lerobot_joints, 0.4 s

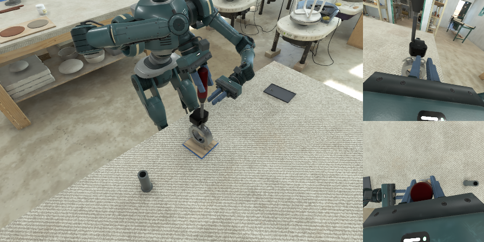R joints 125 44 -105 99 -85 74 -136, 542 -188 369, 50 9 -86, 18 -98 0, 35. L joints 55 24 -62 88 -62 42 -62, 486 -92 209, 1 -98 -21, -100 -1 0, 16. Torso joints 361. Base. Camera 976 -605 836, -56 40 -73, 62 78 -5
{"right_j1.pos": 125.3, "right_j2.pos": 44.3, "right_j3.pos": -105.3, "right_j4.pos": 99.1, "right_j5.pos": -85.1, "right_j6.pos": 73.8, "right_j7.pos": -135.5, "right_grip.pos": 32, "left_j1.pos": 54.6, "left_j2.pos": 24.0, "left_j3.pos": -61.9, "left_j4.pos": 87.8, "left_j5.pos": -62.2, "left_j6.pos": 41.7, "left_j7.pos": -61.7, "left_grip.pos": 14, "t1.pos": 360.9, "forward.pos": 0.0, "left.pos": 0.0, "turn_left.pos": 0.0}

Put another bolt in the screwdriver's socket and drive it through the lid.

{"right_j1.pos": 124.6, "right_j2.pos": 44.4, "right_j3.pos": -105.6, "right_j4.pos": 99.5, "right_j5.pos": -85.5, "right_j6.pos": 73.2, "right_j7.pos": -135.2, "right_grip.pos": 0, "left_j1.pos": 54.6, "left_j2.pos": 23.9, "left_j3.pos": -61.8, "left_j4.pos": 87.6, "left_j5.pos": -62.1, "left_j6.pos": 41.8, "left_j7.pos": -61.8, "left_grip.pos": 14, "t1.pos": 360.6, "forward.pos": 0.1, "left.pos": 0.0, "turn_left.pos": 0.0}
